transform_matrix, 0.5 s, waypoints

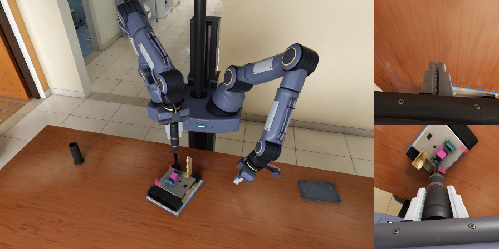R 417 2 260, 0 0 -100, 50 -87 0, 32. L 412 256 61, -7 -39 -92, 99 -17 0, 2. Base. Camera 1143 244 915, -76 -20 -62, -24 97 -1
right matrix: 0.867 0.498 0.000 0.417 0.498 -0.867 0.004 0.002 0.002 -0.003 -1.000 0.260; gripper: 0.032
left matrix: 0.158 0.985 -0.070 0.412 0.906 -0.173 -0.387 0.256 -0.393 -0.002 -0.919 0.061; gripper: 0.002
base: 0.000 0.000 0.000

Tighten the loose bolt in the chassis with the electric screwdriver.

right matrix: 0.867 0.498 -0.001 0.416 0.498 -0.867 0.002 0.001 0.000 -0.002 -1.000 0.241; gripper: 0.000
left matrix: 0.156 0.985 -0.072 0.412 0.906 -0.172 -0.387 0.256 -0.394 -0.004 -0.919 0.061; gripper: 0.000
